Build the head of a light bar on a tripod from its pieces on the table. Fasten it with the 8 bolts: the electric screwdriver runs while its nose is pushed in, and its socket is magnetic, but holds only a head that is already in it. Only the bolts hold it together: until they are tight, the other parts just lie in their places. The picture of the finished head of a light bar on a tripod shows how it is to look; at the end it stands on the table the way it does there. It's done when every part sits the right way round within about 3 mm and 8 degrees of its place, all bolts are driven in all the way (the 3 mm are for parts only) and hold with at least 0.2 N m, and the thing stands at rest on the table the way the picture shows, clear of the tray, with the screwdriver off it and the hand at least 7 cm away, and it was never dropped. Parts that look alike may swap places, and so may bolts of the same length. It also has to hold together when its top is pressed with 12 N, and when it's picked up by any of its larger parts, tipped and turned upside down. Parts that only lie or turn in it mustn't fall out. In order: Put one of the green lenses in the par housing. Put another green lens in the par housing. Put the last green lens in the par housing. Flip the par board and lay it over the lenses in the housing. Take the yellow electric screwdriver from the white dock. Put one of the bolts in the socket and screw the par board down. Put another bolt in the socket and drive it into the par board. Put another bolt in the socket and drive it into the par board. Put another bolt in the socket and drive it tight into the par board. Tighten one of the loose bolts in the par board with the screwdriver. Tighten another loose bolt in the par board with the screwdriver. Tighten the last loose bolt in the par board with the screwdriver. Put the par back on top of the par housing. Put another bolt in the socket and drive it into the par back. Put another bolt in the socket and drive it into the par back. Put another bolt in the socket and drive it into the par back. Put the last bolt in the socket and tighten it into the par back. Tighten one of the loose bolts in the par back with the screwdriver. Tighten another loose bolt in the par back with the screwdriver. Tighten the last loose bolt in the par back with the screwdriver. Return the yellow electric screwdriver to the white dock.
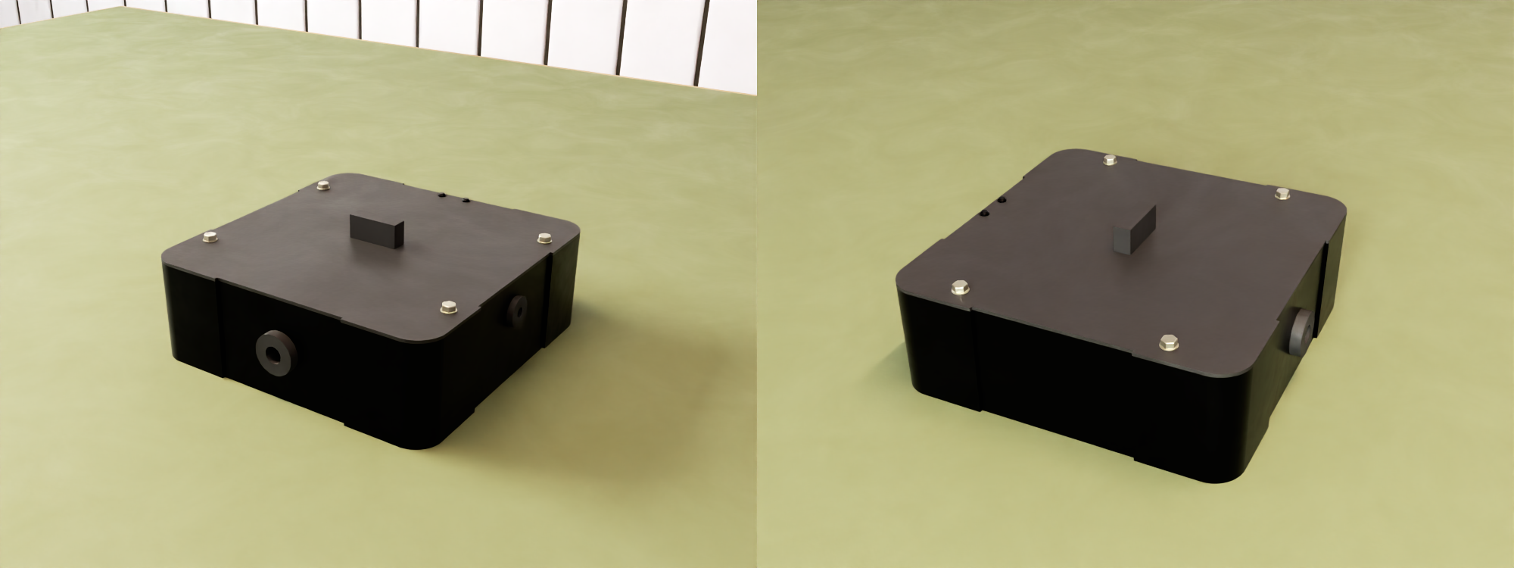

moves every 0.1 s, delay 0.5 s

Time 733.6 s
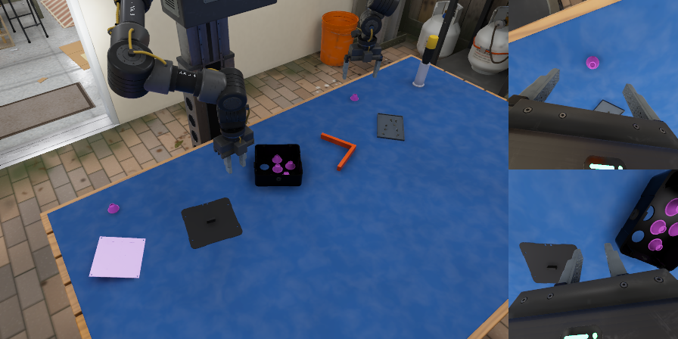C544 R473696457500600500576500565038e421604446 L598692581499600500600501508110e616589629

R447500488500486500500
R446499488500486500500
R446498488500485500500
R448498488500486500500
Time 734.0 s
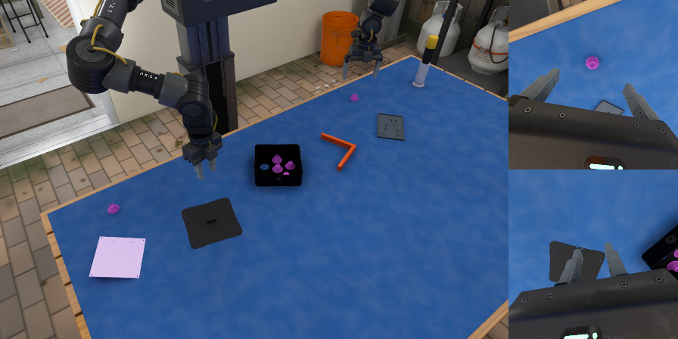C544 R454697452500600500563500577038e400600446 L598692581499600500600501508110e616588629

R450499487500486500500
R450501487500486500500
R450504488500486500500
R450507489500486500503
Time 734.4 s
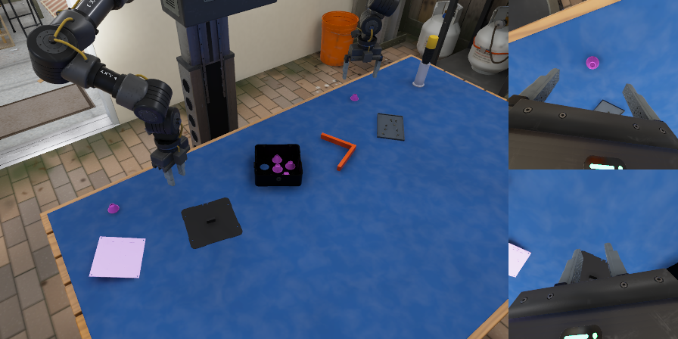C544 R431696447500600500546500589038e379595452 L598692581499600500600501508110e616588629

R452509489499487500500
R456511490499488500505
R464512491500490500500
R473511493500492501500
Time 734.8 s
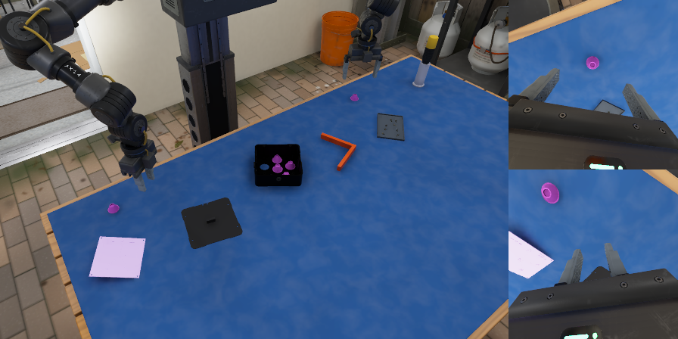C544 R408697442500600501524499597038e364591459 L598692581499600500600501508110e616588629

R482508495499495501500
R490504498500497500500
R495502500
hold
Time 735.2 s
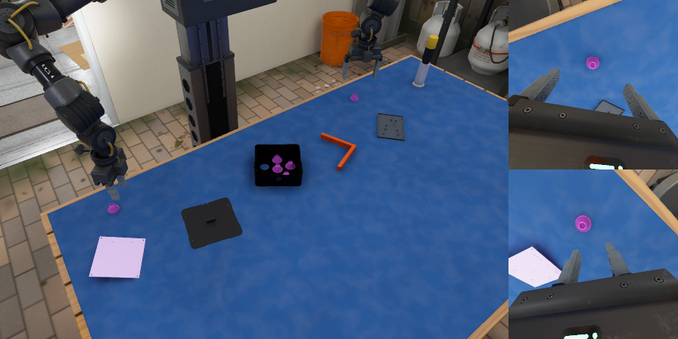C544 R392701439500600501510499600043e356589464 L598692581499600500600501508110e616588629

R500500500
hold
hold
hold
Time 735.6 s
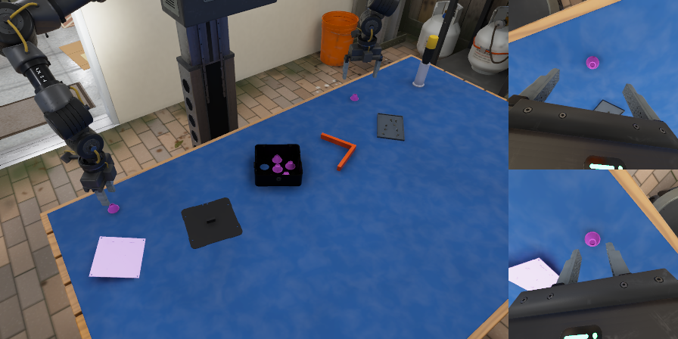C544 R387704437500600501504499600043e355589465 L598692581499600500600501508110e616588629

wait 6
R500505500
R500511501
R500519501499500500500
R500524500
R500524499e512511493
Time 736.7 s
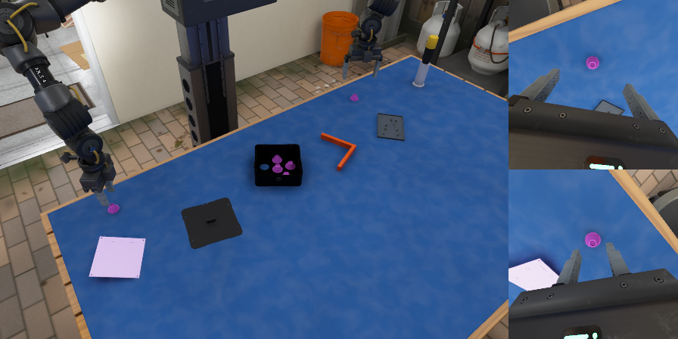C544 R387704437500600501505499600043e355589465 L598692581499600500600501508110e616588629

R500519499
R501510499
R500505500
hold
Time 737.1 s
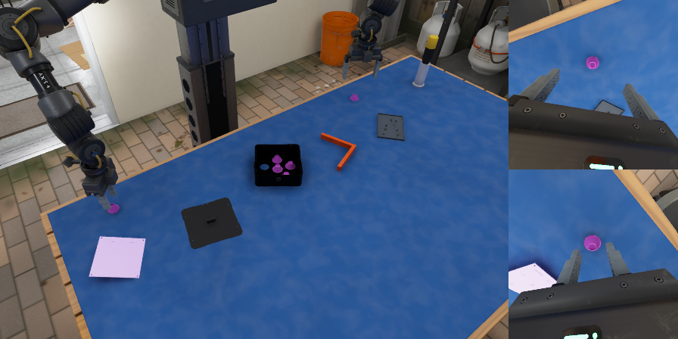C544 R387711437500600500505500600043e358593464 L598692581499600500600501508110e616588629

hold
hold
R500500500500500500460
R500500500500500500460
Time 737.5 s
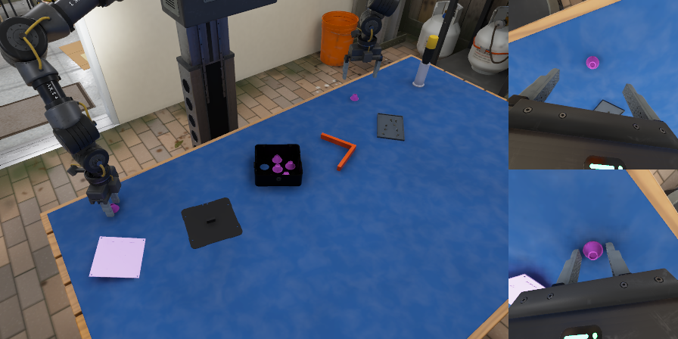C544 R387716437500600500505500600043e361596462 L598692581499600500600501508110e616588629

R500500500500500500460
hold
hold
hold
hold
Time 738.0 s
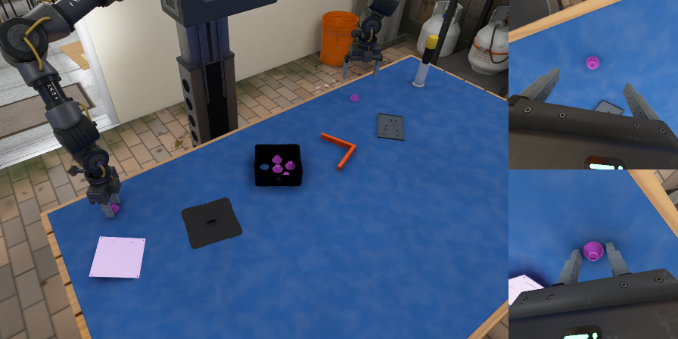C544 R387716437500600500505500600034e361596462 L598692581499600500600501508110e616588629

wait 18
R500497500
R501492501
R504485502
R508480503
R514472505
R521469508
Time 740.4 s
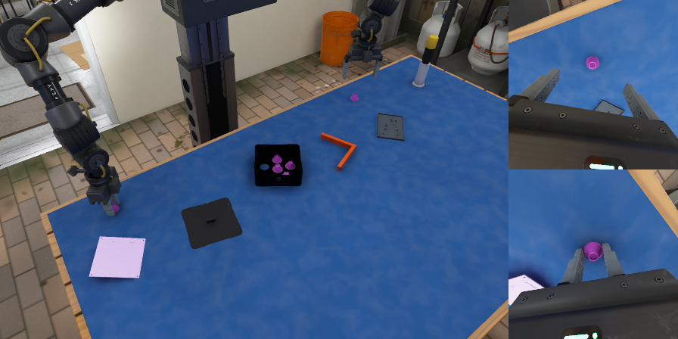C544 R387716437500600500505500600032e361596462 L598692581499600500600501508110e616588629

R529470511
R536476514
R542483516
R546490517
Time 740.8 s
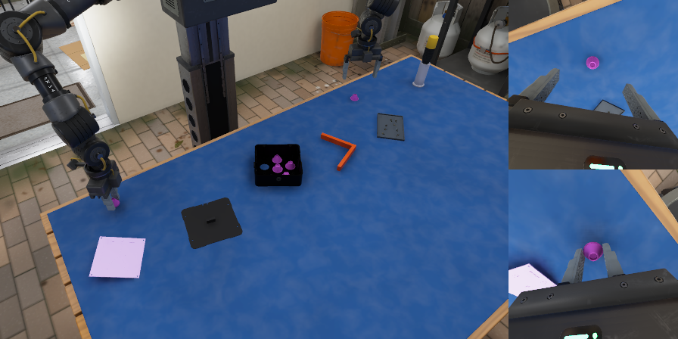C544 R391706439500600499505501600032e358592464 L598692581499600500600501508110e616588629

R548496518e530508481
R551499520
R551501520
R551501520
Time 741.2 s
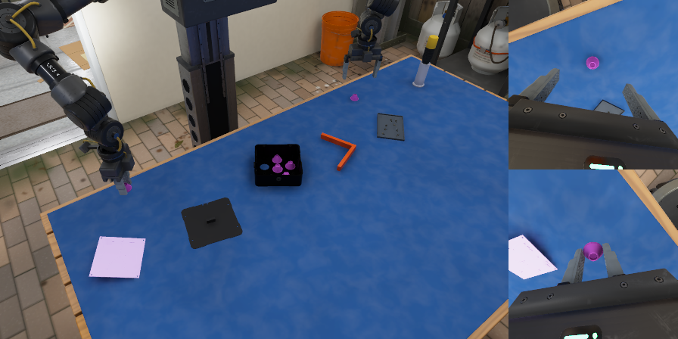C544 R407697444500600499505501600032e360590462 L598692581499600500600501508110e616588629

R551501520
R550500520
R550501520e552511487
R551501520
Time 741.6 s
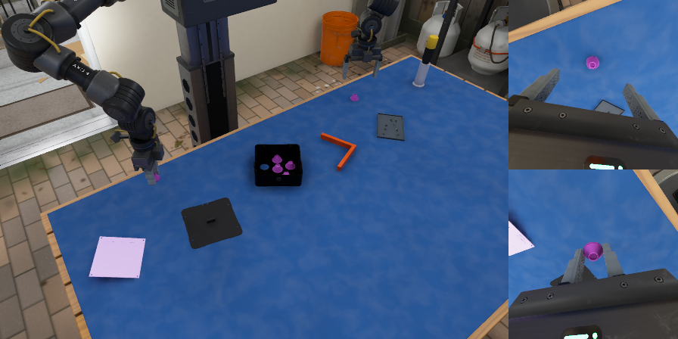C544 R428697452500600500505500600032e374594454 L598692581499600500600501508110e616589629

R551500519
R550499520
R551499521e558506499
R551501521e562498500
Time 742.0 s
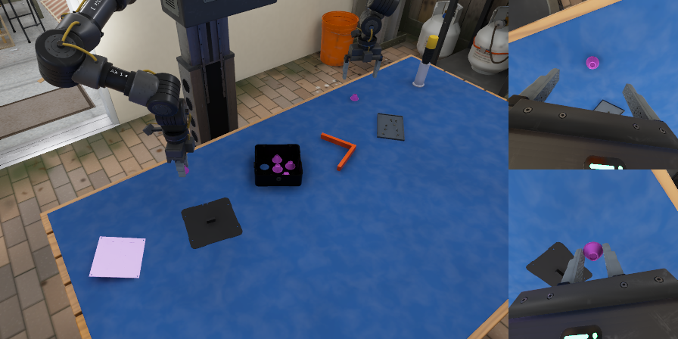C544 R449697460500600500505500600032e393600448 L598692581499600500600501508110e616589629

R551501520
R551502519
R549504519
R544507519e547506515
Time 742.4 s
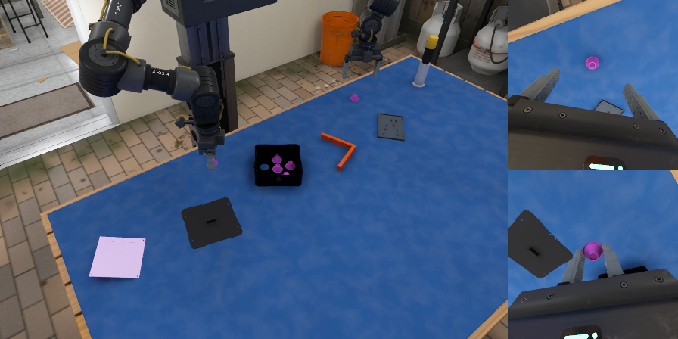C544 R467697468500600500505500600032e417604446 L598692581499600500600501508110e616588629

R538508516
R530507512
R520505509
R513503506
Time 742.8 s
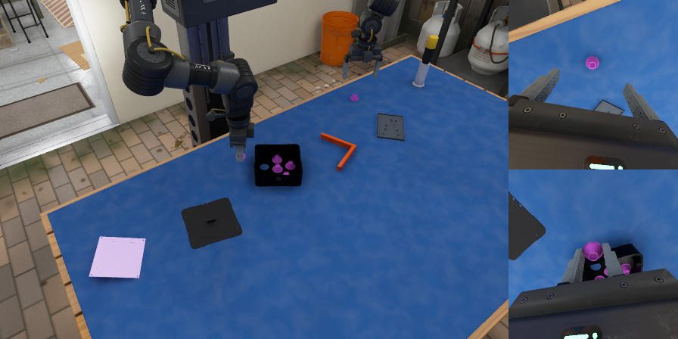C544 R488698475499600500505500600032e440605449 L598692581499600500600501508110e616589629

hold
R501501500
hold
hold
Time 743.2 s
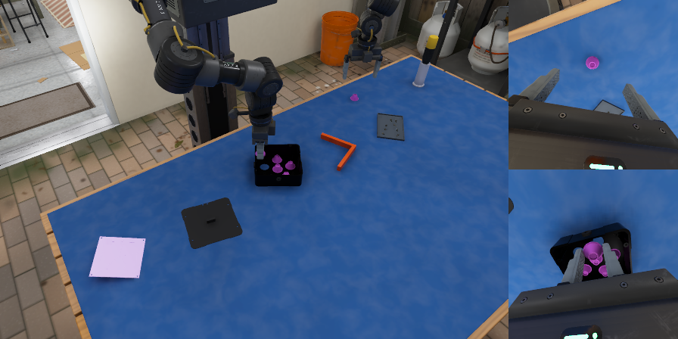C544 R501701481499600500505500600032e454607454 L598692581499600500600501508110e616589629

hold
hold
hold
hold
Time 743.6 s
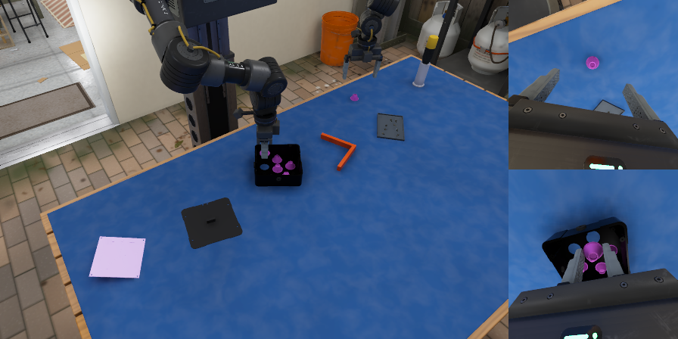C544 R503701481500600500505500600032e455608455 L598692581499600500600501508110e616589629

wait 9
R500501500
R499506500500500503500
R498512500500500507500e518499509
R498518501500499511500e529499516
R499522500500499513500
R499521500500500511500
R499517500500500507500
R499512500
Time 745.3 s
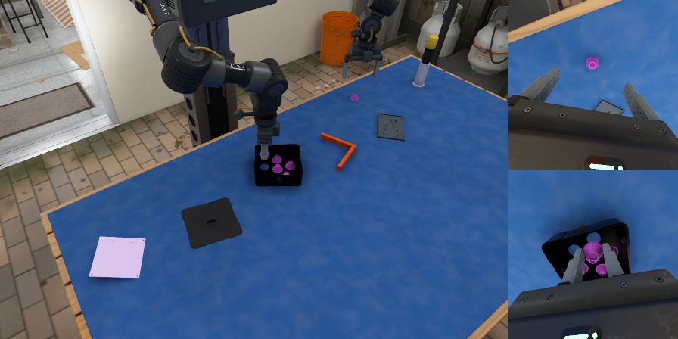C544 R502704482495600500505500600032e458608457 L598692581499600500600501508110e616589629

R499509500500500500500
R499506500
R500504500
R502502500
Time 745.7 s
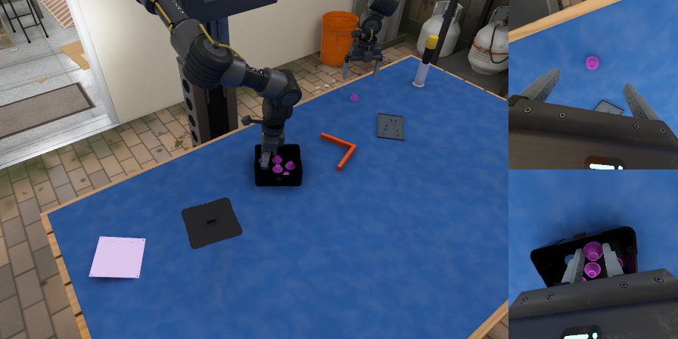C544 R502712482480598500504500600032e468611465 L598692581499600500600501508110e616589629

R503500500
R503500500500500499500
R502500499500500497500
R501501500500500494500
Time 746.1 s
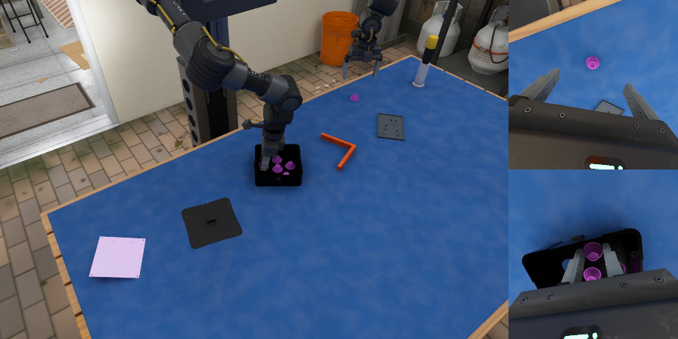C544 R502716482480598500504500600032e469613466 L598692581499600500600501508110e616589629

R500501500500500491500
R500501500500500490500
R500501500500500491500
R500501500500500493500
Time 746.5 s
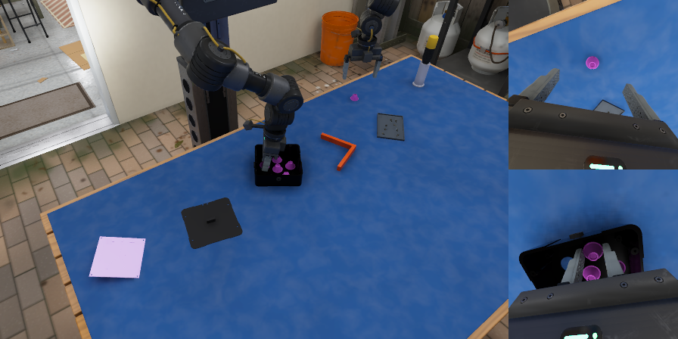C544 R503716482482598500504500600032e469613466 L598692581499600500600501508110e616589629

R500501500500500494500
hold
R500500500
hold
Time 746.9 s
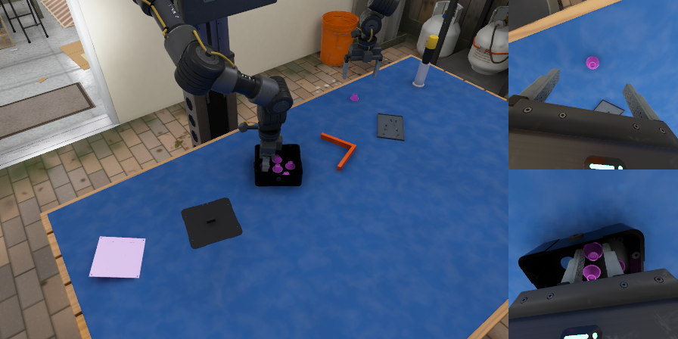C544 R503716482494600500504500600032e460614461 L598692581499600500600501508110e616589629

hold
hold
R500500500500500500515
R500500500500500500506
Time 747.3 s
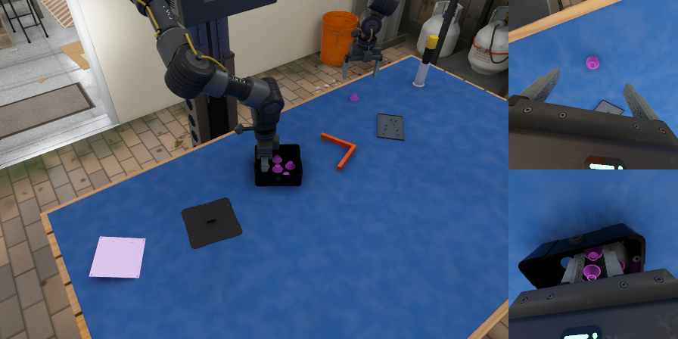C544 R503716481500600500504500600032e457614459 L598692581499600500600501508110e616589629

hold
hold
hold
hold
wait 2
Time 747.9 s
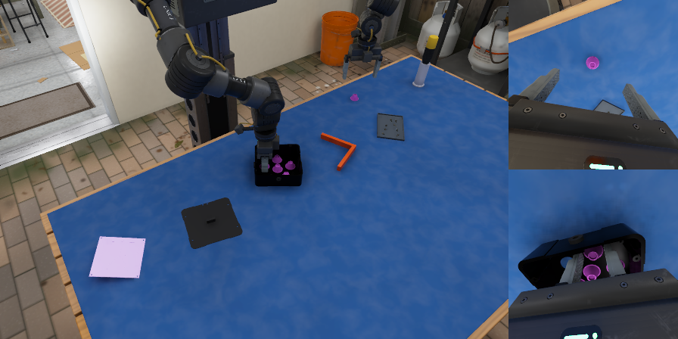C544 R503716482500600500504500600038e457614459 L598692581499600500600501508110e616589629

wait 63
R500499500 L500500500500500500496
R500496500 L500502500
R500490500 L499504500500499500485
R499483500 L499507500500498500500
R497475498 L499509501500498500483
R492469495 L499512501500497500500
R484468491 L498514502500497499479
R476471488 L498514502500497499500
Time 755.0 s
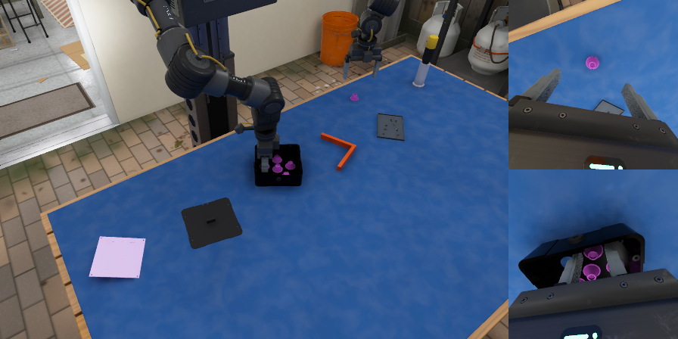C544 R503714482500600500504500600038e457613459 L598693581499600500600501509094e616589629

R466476483 L497513501500497500485
R457482480 L498511500500497500500
R452488477e451485483 L498508499500498500496
R451492477 L499505499
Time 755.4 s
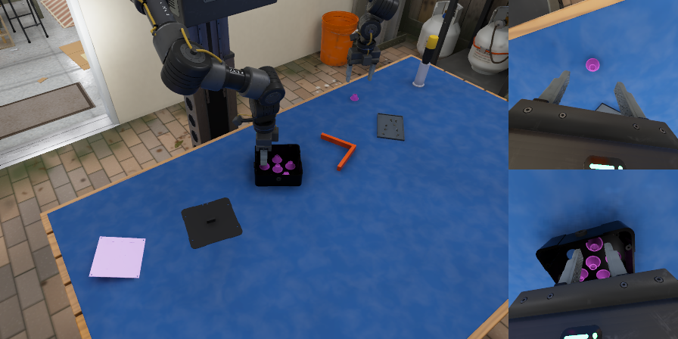C544 R501704480500600500504500600038e452606454 L598697581499600500599501512070e616592627

R451493476 L500503500500499500500
R452492477
R451492476
R451493476e446486500
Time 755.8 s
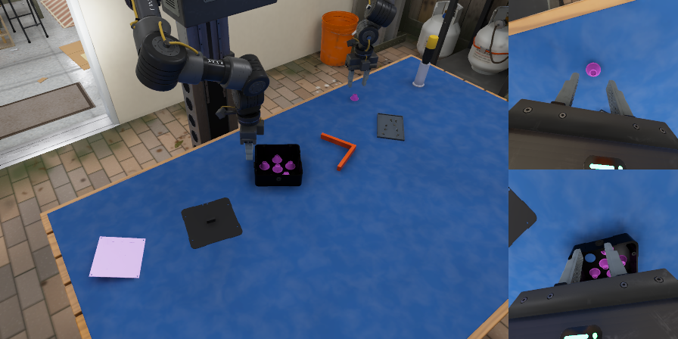C544 R486695473500600500504500600038e435600446 L597702582500600500599500516044e616594626

R451494476
R452493476
R456493479
R464494483
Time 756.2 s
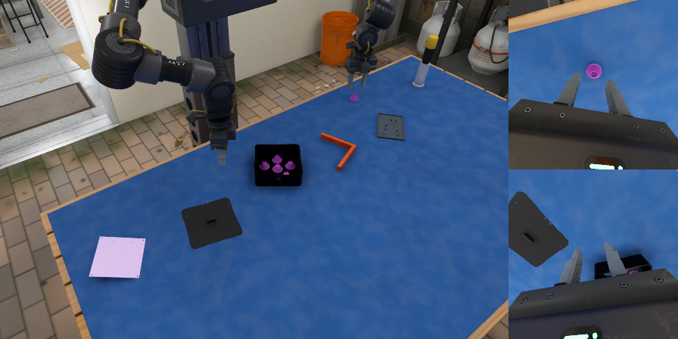C544 R466692463500600500504500600038e413595443 L597703582499600500599500517044e616595626

R473496487
R483497490
R491498494
hold
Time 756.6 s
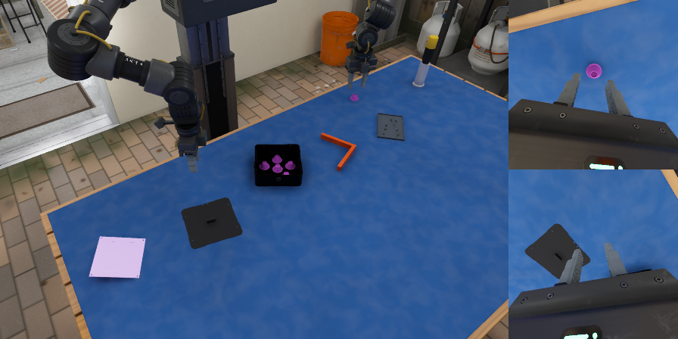C544 R445689453500600500504500600038e391590446 L597703582499600500599500517044e616595626

hold
hold
hold
hold
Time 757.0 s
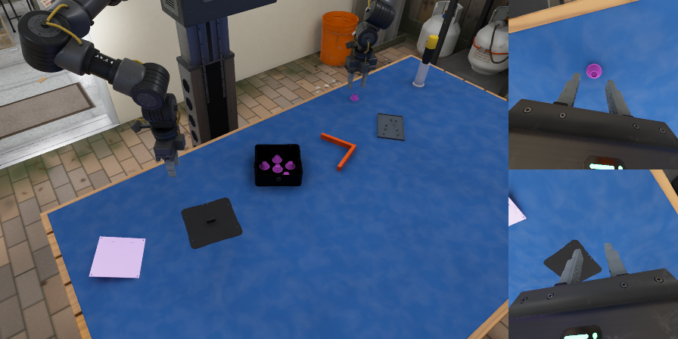C544 R435687449500600500504500600038e383588449 L597703582500600500599500517044e616595626

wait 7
L500503500
L501508500
L501516500
L501524499
L501525498
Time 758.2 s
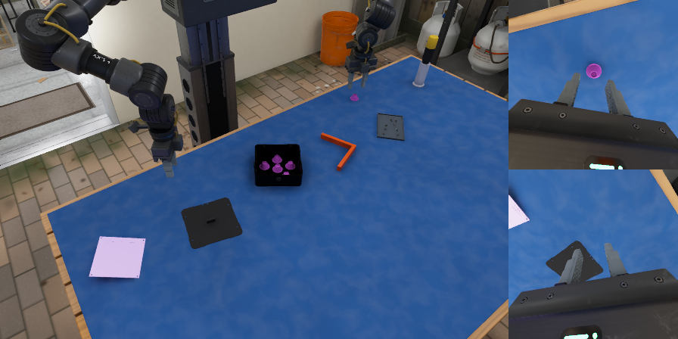C544 R435687448500600500504500600038e383588449 L597703582500600500599500517044e616595626

L501521499
L501514499
L500508500
hold
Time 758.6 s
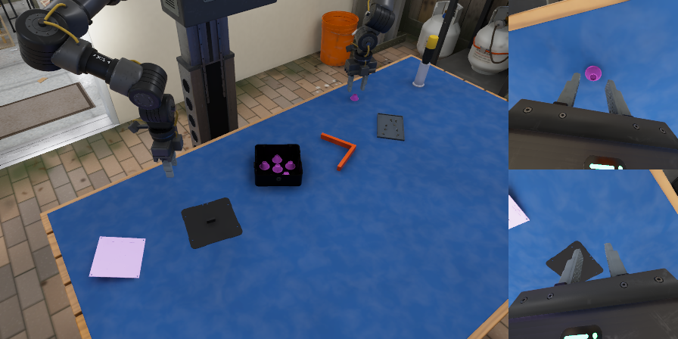C544 R435687448500600500504500600038e383588449 L597711581499600500599500517044e615598624

hold
L500500500500500499460
L500500500500500499460
L500500500500500500460
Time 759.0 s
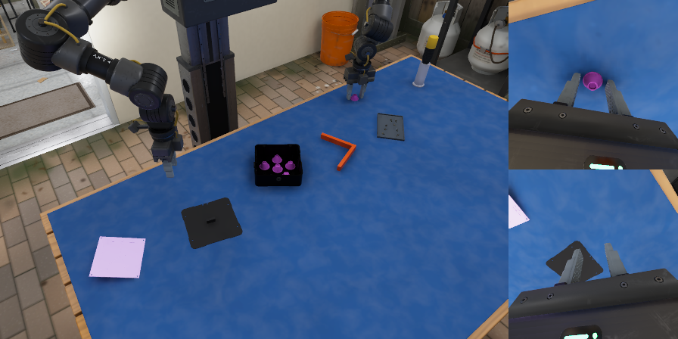C544 R435687448500600500504500600038e383588449 L598716581499600500599500517044e615602621

L500500500500500500467
hold
hold
hold
hold
